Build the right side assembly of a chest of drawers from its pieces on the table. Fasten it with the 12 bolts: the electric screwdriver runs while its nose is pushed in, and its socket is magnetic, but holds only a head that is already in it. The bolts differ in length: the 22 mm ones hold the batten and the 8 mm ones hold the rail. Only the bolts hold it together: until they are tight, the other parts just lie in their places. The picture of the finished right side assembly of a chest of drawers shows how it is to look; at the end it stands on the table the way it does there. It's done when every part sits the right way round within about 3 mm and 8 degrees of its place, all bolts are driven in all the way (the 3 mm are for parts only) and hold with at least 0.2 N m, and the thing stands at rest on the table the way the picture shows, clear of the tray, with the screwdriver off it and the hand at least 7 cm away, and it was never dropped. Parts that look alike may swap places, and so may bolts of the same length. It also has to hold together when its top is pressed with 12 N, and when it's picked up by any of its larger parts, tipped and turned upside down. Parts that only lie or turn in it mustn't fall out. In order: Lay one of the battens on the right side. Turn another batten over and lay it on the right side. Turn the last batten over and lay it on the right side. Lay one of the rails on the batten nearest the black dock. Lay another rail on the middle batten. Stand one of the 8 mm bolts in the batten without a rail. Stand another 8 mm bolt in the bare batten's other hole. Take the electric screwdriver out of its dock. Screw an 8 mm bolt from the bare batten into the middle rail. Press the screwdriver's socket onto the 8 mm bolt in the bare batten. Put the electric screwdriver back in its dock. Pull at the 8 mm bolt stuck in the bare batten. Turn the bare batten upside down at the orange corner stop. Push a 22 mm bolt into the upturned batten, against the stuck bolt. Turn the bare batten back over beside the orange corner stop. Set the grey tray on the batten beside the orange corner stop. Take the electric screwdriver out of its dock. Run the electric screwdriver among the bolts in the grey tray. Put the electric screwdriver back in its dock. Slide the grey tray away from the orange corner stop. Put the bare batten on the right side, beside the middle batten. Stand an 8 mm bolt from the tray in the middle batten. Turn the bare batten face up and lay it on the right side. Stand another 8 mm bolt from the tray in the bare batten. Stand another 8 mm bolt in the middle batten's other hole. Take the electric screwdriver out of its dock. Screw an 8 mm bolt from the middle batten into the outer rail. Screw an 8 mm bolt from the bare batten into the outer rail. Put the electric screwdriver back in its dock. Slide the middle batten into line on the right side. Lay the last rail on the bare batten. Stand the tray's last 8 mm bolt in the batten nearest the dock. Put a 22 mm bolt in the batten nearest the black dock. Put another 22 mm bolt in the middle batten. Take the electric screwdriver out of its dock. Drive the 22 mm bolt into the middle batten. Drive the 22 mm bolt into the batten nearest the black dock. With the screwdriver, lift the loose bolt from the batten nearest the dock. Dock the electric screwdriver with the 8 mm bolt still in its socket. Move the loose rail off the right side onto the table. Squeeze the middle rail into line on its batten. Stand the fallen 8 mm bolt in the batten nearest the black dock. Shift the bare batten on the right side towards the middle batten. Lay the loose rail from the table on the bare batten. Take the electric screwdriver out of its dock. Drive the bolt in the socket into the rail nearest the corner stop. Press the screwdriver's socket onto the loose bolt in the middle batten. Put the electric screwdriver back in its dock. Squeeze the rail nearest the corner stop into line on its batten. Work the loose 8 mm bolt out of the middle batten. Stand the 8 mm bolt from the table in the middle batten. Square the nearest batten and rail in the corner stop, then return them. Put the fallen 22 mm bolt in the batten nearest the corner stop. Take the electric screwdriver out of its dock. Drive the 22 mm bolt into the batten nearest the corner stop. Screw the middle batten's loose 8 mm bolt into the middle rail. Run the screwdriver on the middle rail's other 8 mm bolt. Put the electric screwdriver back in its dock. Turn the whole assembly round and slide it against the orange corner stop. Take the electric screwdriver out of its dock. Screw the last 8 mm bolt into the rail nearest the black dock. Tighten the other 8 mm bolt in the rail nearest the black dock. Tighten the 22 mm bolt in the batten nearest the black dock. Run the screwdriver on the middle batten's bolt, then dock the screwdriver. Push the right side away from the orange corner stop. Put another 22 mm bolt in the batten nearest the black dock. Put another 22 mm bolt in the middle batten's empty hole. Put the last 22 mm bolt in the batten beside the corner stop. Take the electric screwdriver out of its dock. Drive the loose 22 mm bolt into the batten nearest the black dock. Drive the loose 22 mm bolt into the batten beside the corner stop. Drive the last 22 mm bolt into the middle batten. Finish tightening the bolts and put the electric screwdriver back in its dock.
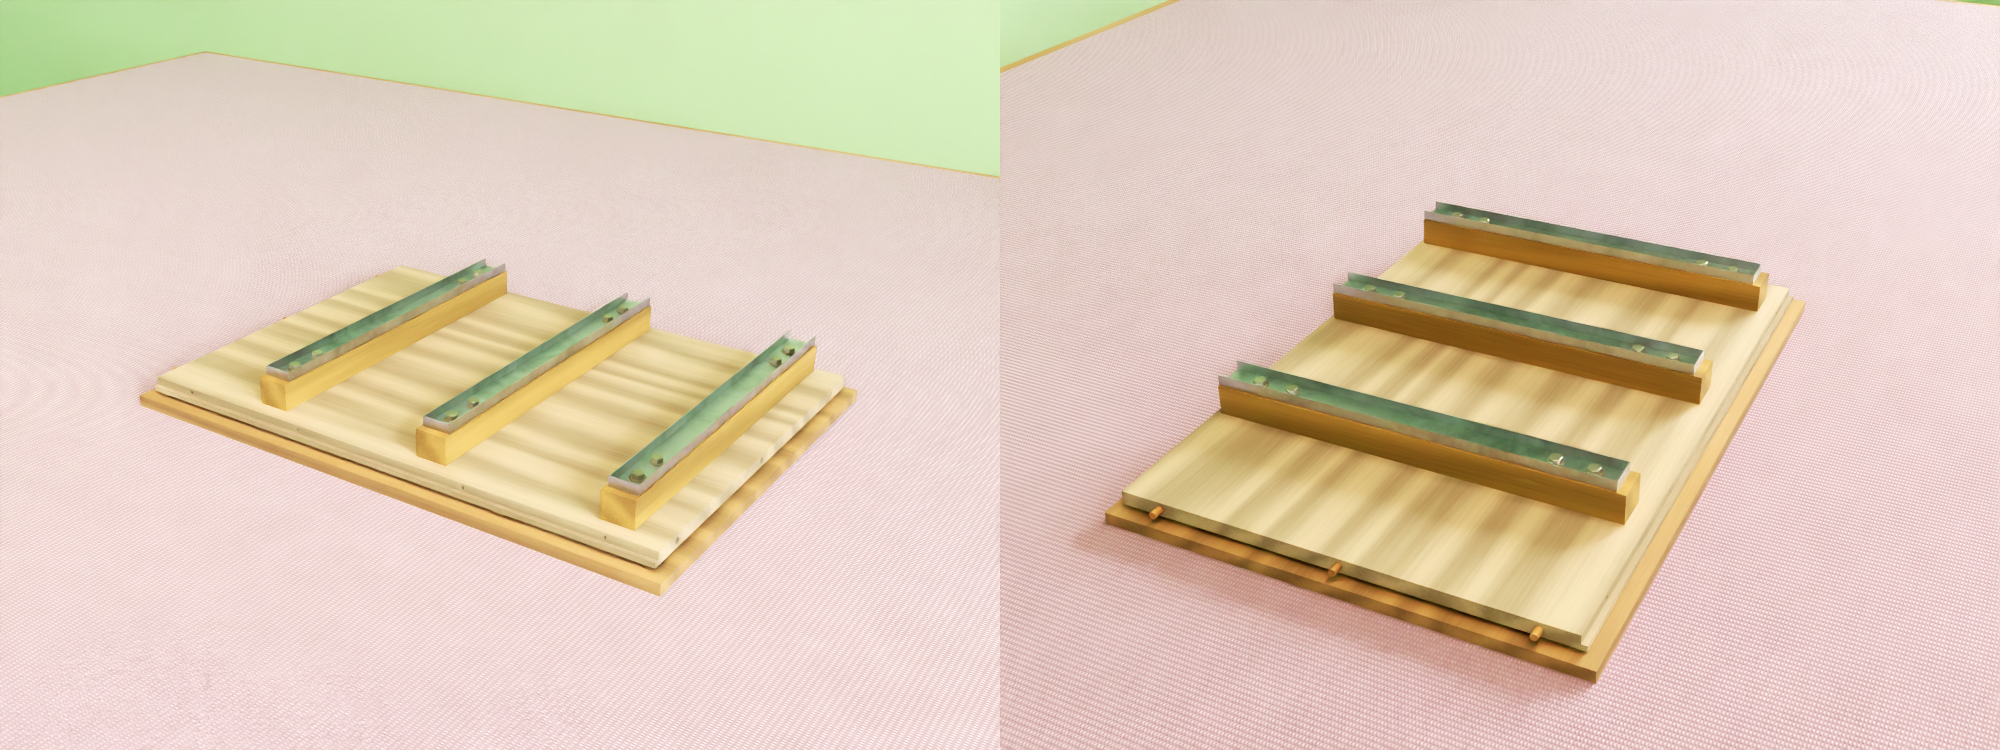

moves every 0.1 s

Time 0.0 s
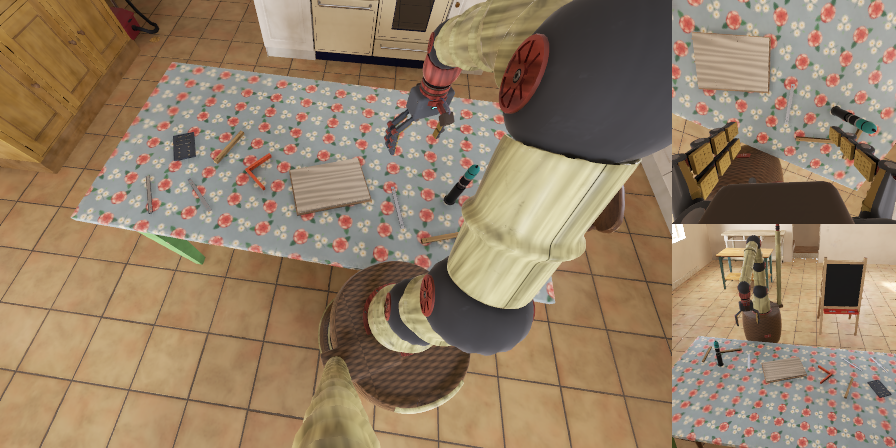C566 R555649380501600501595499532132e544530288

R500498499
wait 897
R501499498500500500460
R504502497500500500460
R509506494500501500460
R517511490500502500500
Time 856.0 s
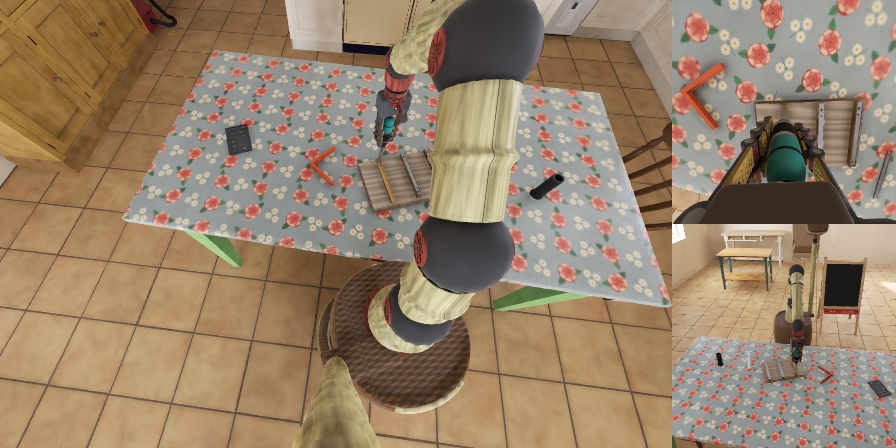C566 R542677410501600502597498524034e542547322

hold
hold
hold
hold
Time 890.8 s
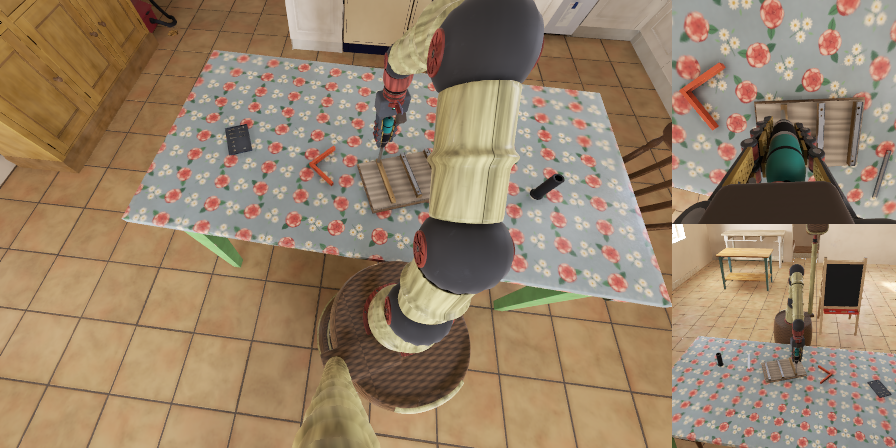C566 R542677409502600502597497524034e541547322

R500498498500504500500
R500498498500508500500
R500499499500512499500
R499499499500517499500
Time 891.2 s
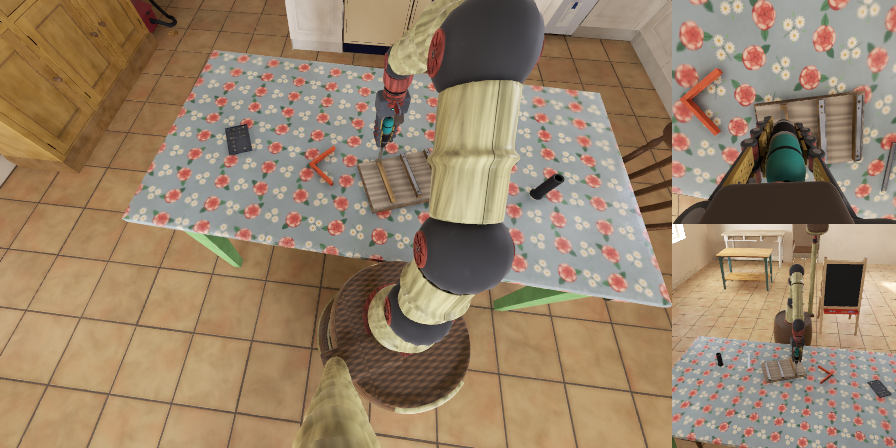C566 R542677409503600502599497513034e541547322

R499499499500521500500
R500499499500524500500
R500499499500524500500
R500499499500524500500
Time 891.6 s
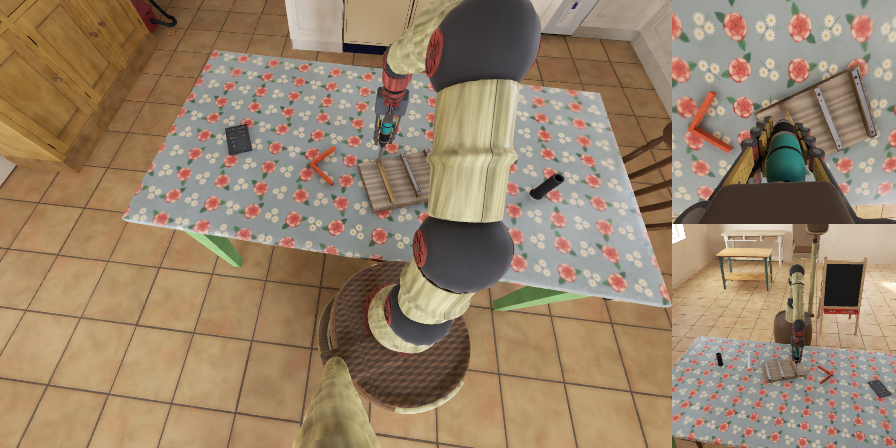C566 R542677409503600501598497480034e541548322

R500499498500524500500
R500499498500524500500
R500500498500524500500
R500500498500524500500
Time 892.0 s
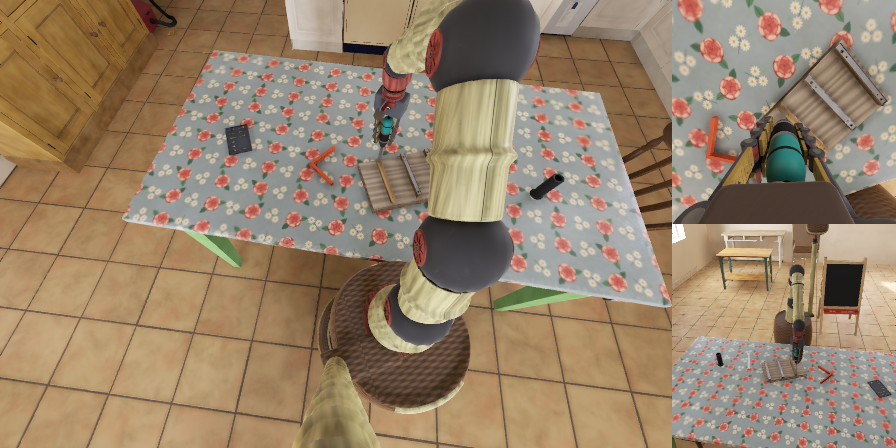C566 R542677409503600500584498446034e541548323

R499499499500524500500
R499499499500525500500
R500499499500525500500
R500499499500524500500
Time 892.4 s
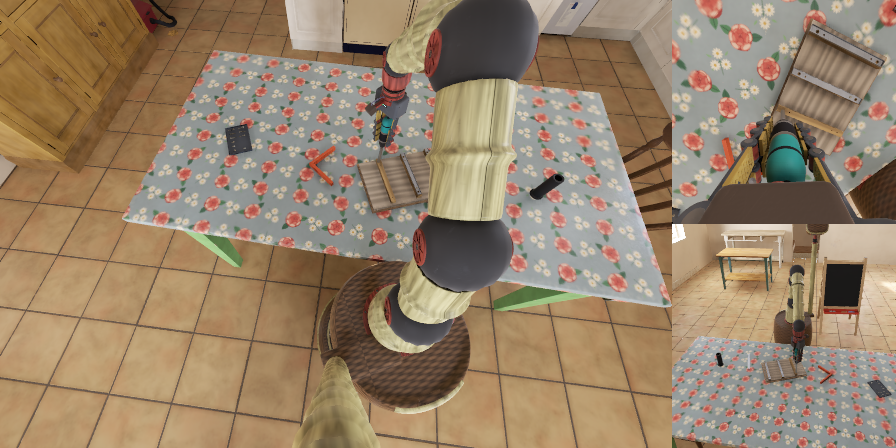C566 R542677409503600500559498420034e541548323

R500499499500523500500
R500499499500521500500
R500499499500518500500
R500499498500513500500
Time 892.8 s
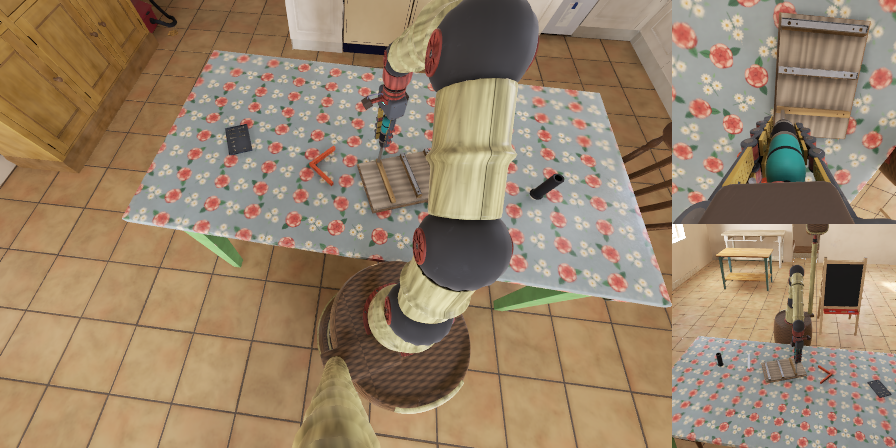C566 R542677409502600499532498405034e541548323

R500499498500509500500
R500499498500505500500
R500499499
hold
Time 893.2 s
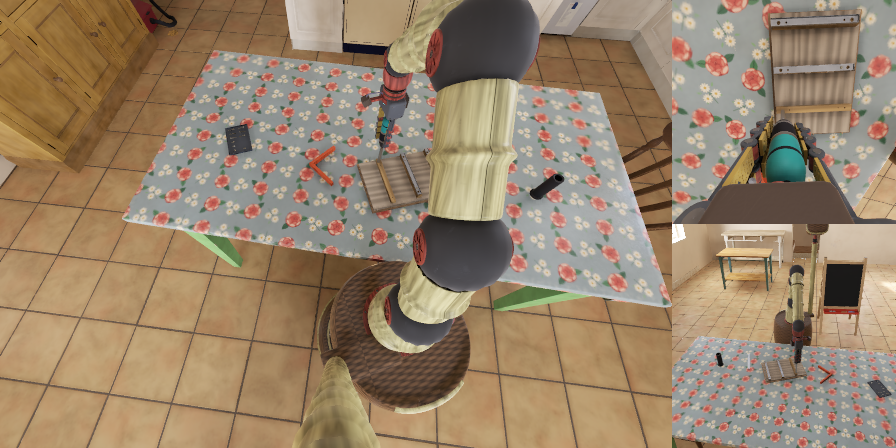C566 R542677409502600499523499403034e541548323

hold
hold
hold
hold
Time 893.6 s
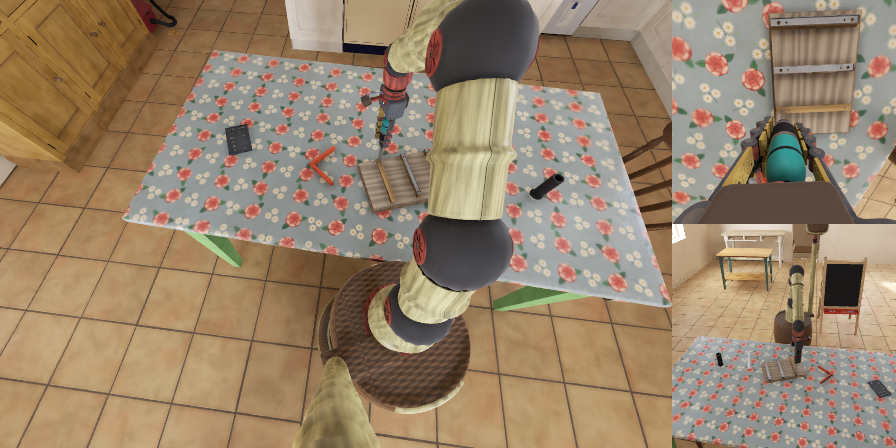C566 R542677409502600499523499403034e541548323

hold
hold
hold
hold
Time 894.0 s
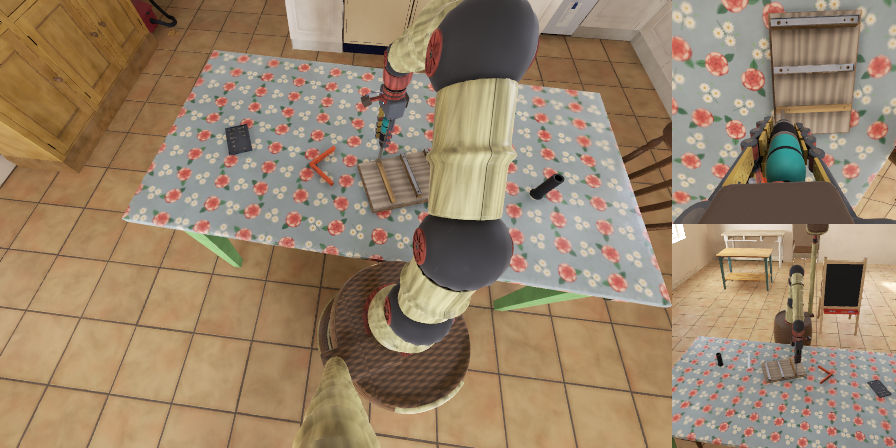C566 R542677409502600499523499403034e541548323

hold
hold
R500499499
hold
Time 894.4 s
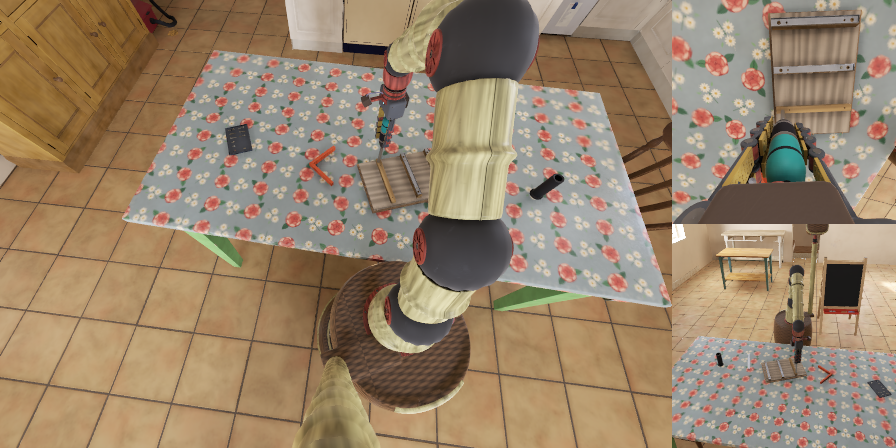C566 R542677409502600499524498403034e541548323

hold
R500499498
R501499497501500501500
R501499496503500501500
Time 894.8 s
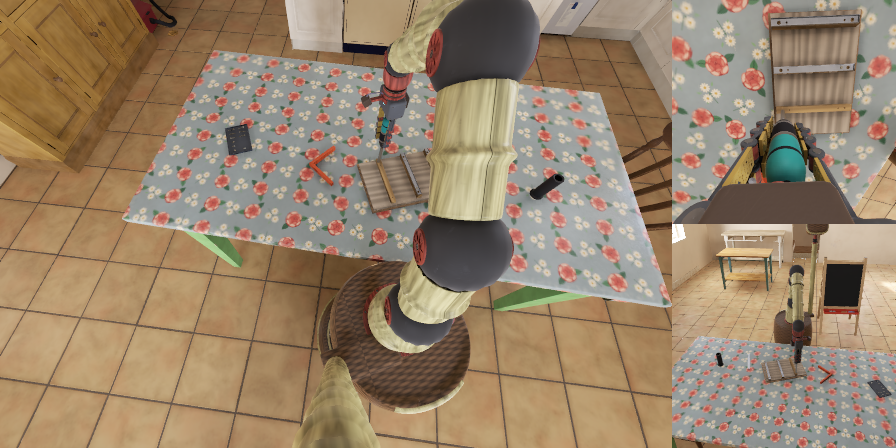C566 R542677409501600500524499403034e541548323

R501499494504500501500
R501499493505500501500
R501499492505500501500
R502499492505500501500
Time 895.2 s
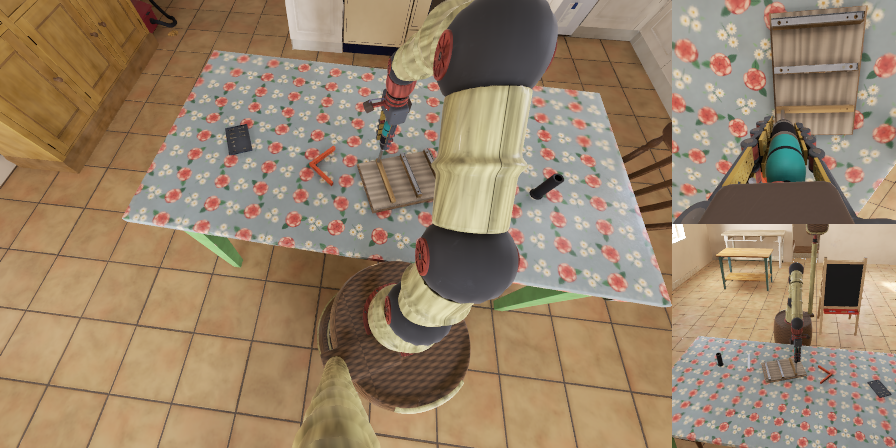C566 R543677407500600506524506403034e542545318

R502499491506500502500
R502500490507500502500
R502500490507500502500
R502500490507500502500
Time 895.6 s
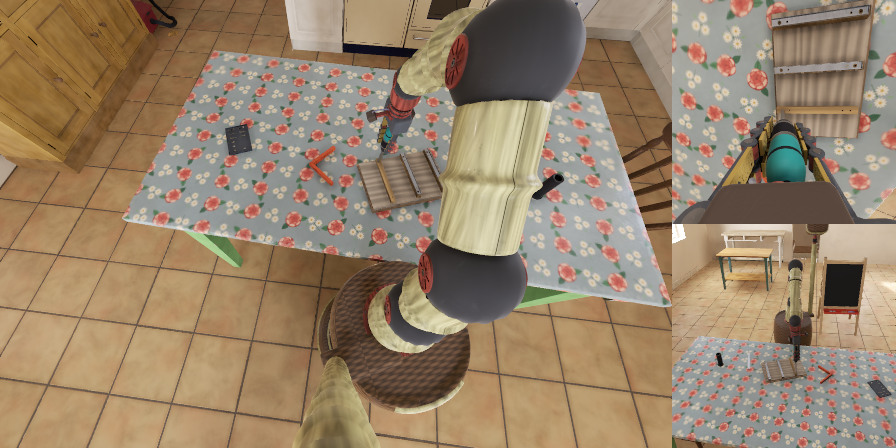C566 R543677403497598519524519405034e543542310

R502501490507500502500
R502501489508500502500
R502501490507500502500
R501502491507500502500
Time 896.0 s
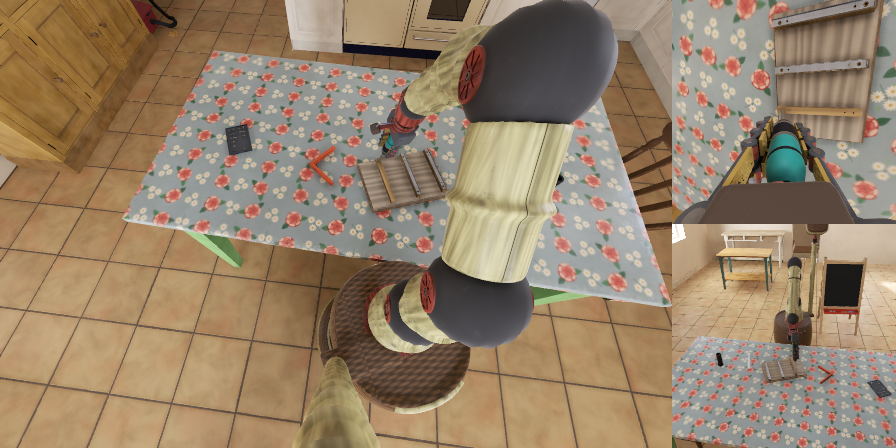C566 R544678399494595530523530408034e544540302

R501502491506500502500
R502502491506500501500
R502501492505500501500
R502501493504500501500
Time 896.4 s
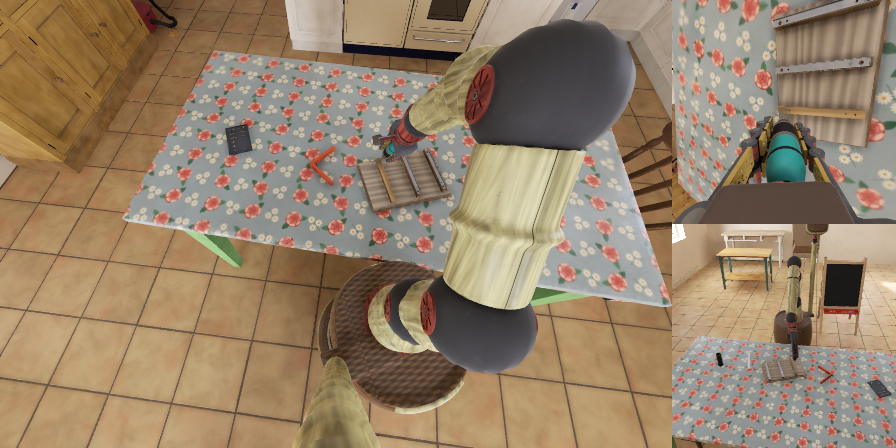C566 R545680396492591540522541411034e544541296

R502501494502500501500
hold
R501499496
R501499495
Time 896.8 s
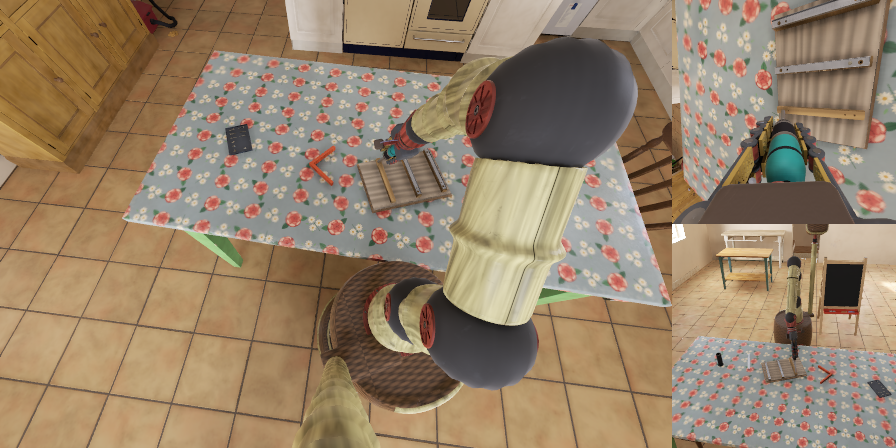C566 R546680394491590543521544413034e545542293

R501499494
R502499494
R502498495
R501496495
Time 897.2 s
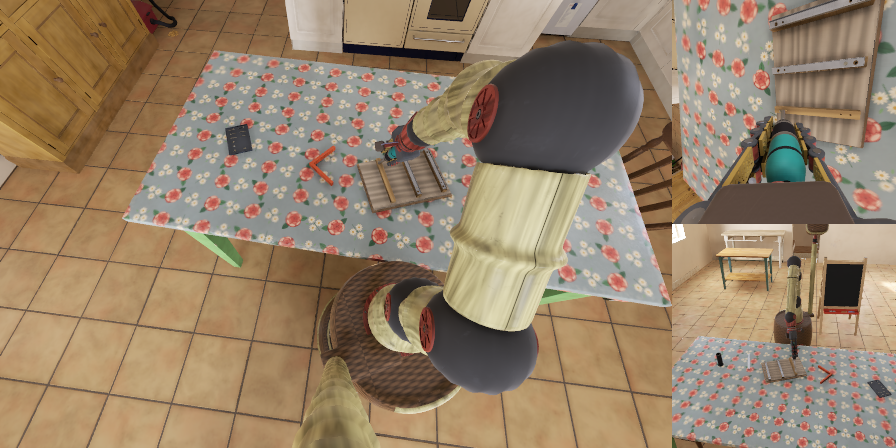C566 R546680392491590543521544413034e545541292

R501493496
R501488497
R501486497
R501487497
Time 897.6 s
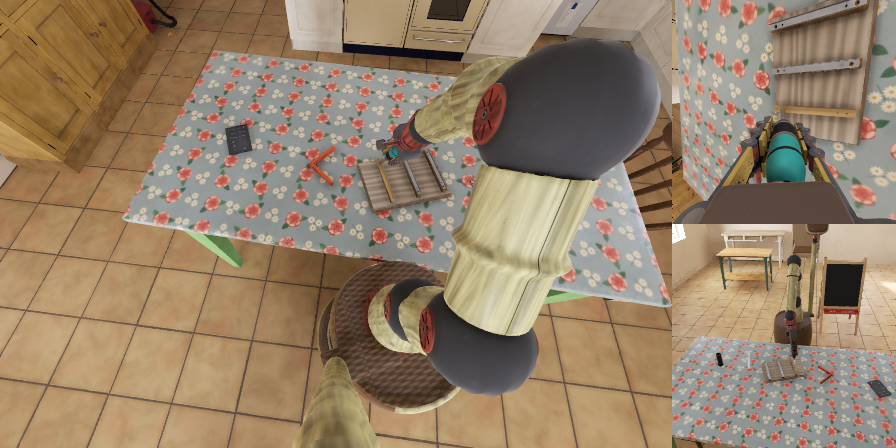C566 R546677391491590542521543412034e544539289

R501490498
hold
hold
R500498499501500500500
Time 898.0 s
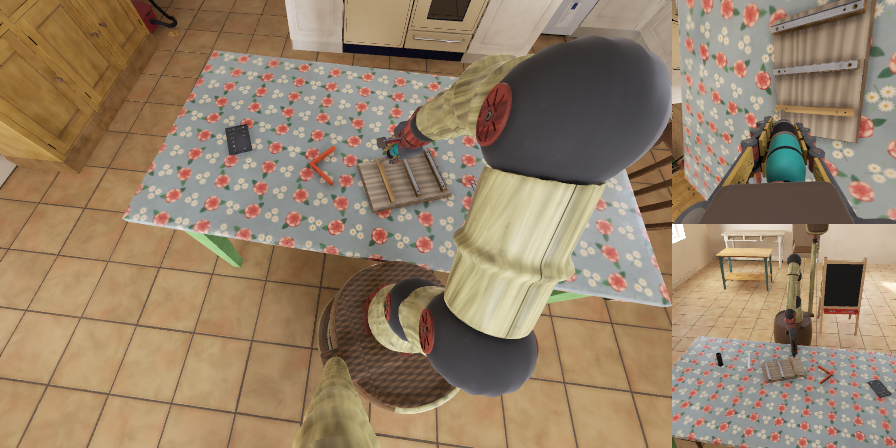C566 R547675391491590542521543412034e544538288

hold
hold
hold
hold
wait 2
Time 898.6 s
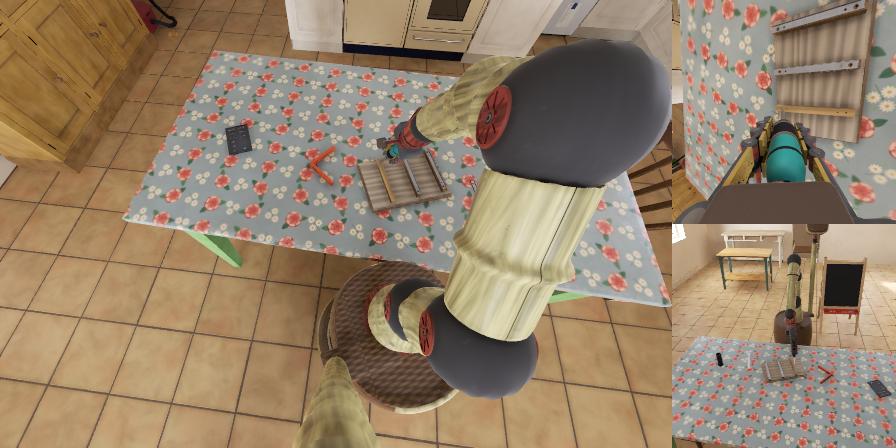C566 R547675391491590543521544413034e544539288

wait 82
R501495498
R502491498
R507486498499500500500
R514483498
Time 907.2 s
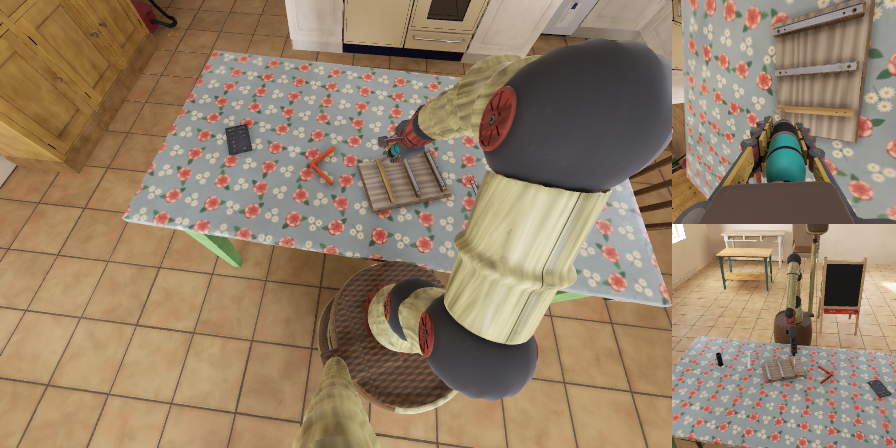C566 R548672390491590542522543412034e544537286

R524482498498500499500
R534483496496500499500
R541485495495501499500
R546488494495501499500
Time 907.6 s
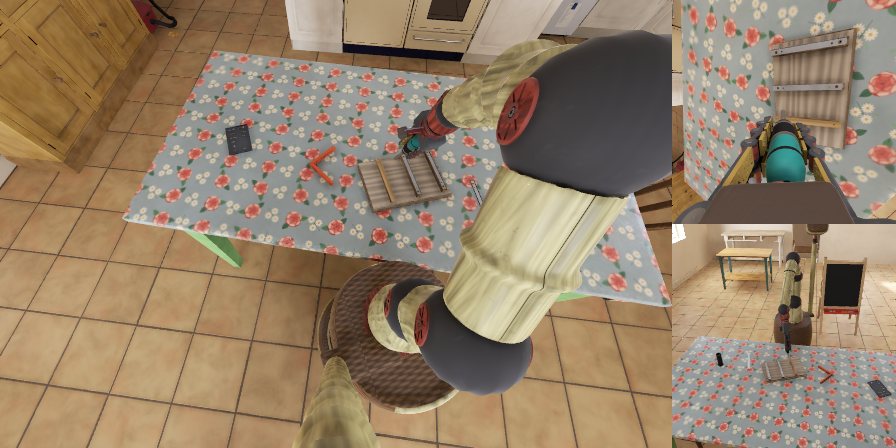C566 R561666389491592538522539410034e547536285

R549488494495500498500
R550489493495500498500
R549489493495500497500
R548491494495500498500
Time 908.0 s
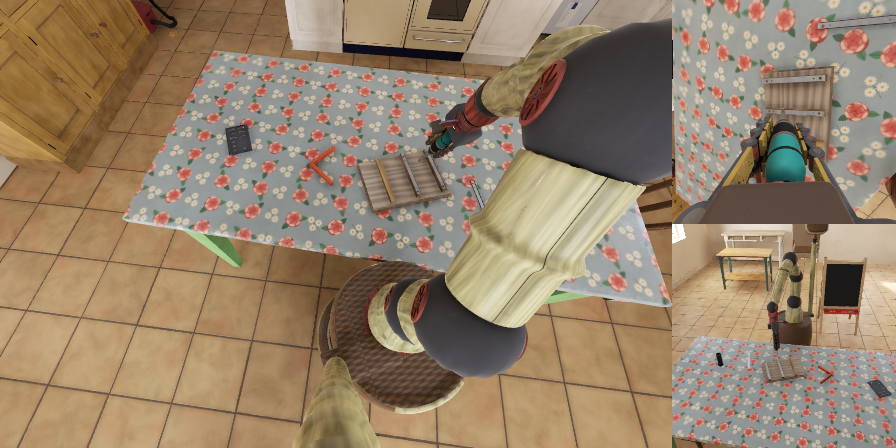C566 R581662387493595531523532408034e552535288

R548490495495501498500
R548490494495501498500
R548490494495500497500
R547490495495500498500
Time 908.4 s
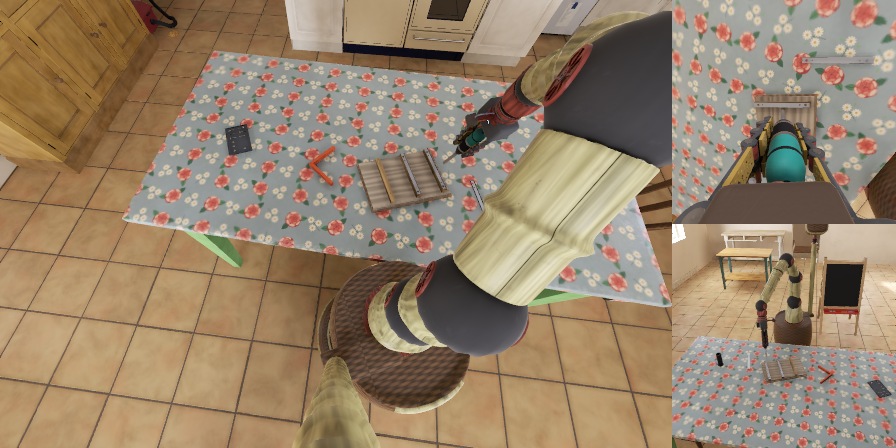C566 R602659385495597524523525406034e559537292

R547491495495500498500
R548490495495500498500
R547491495495500498500
R547490496495500498500
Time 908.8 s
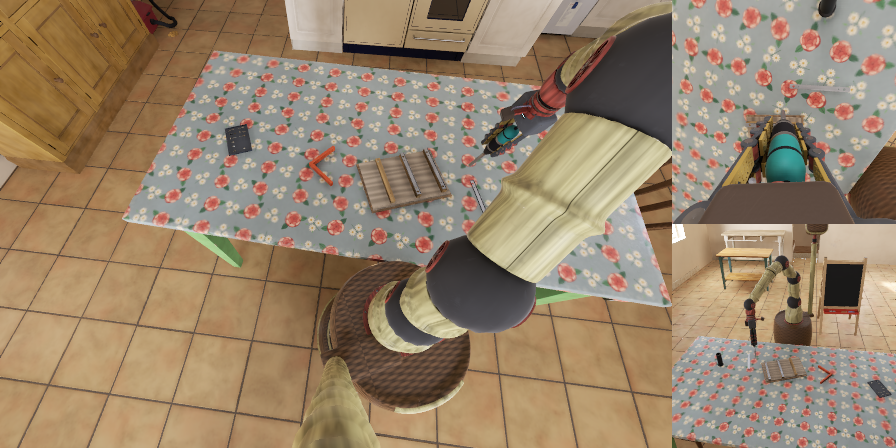C566 R622656383496599517523517404034e568539298

R547491496495500497500
R547491495495500497500
R547491493495500498500
R548489493496500498500
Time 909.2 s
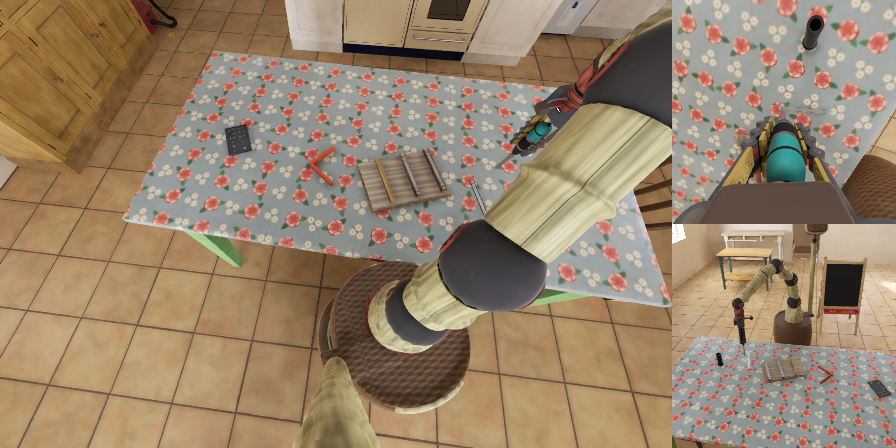C566 R640654382499599510524510403034e578544304

R548489494496500498500
R548490494495500498500
R546492495495501498500
R544493495496500498500
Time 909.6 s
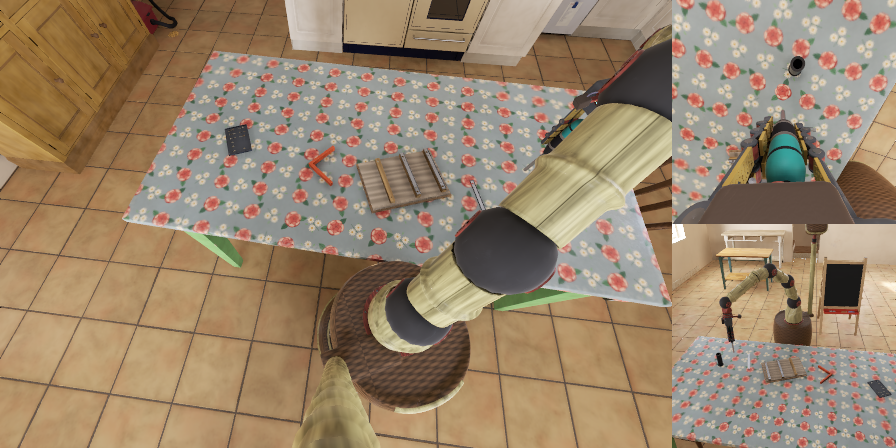C566 R663650380500600502523502403034e589551309

R540494496497500498500
R537495496498500498500
R534497496
R532498497
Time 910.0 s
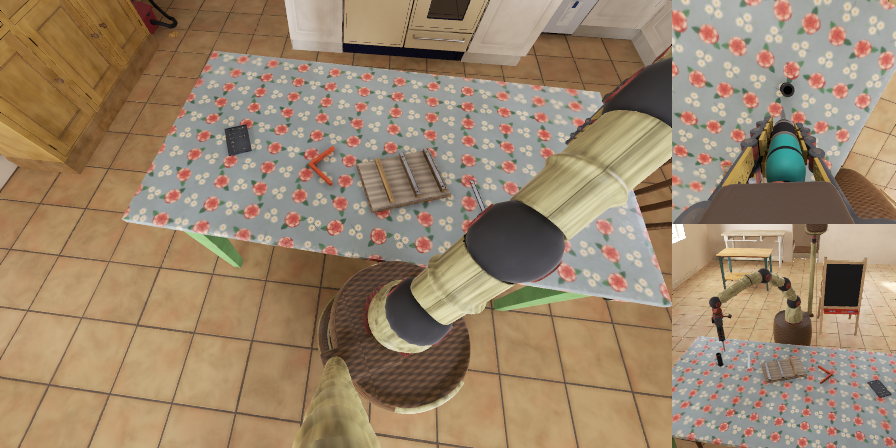C566 R679649379502600498523498403034e599558313

R528500497500500499500
R522501497
R515500497
R510498497
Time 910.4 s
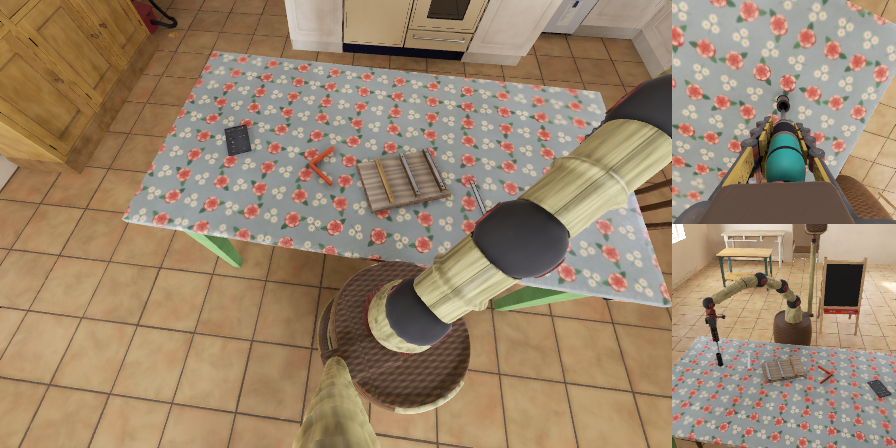C566 R689650378502600498523498403034e605564315

R505498497
hold
hold
hold
R499497499
